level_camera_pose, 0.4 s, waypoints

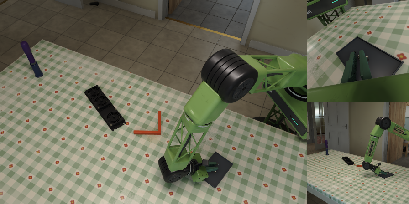R 283 1073 493, 87 43 23, 24 2 -97, 11. Base. Camera 1084, 0 78 63, 100 0 0
R571768373587543523524502403011 B500500500

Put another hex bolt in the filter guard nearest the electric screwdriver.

R571768373590536524524503403011
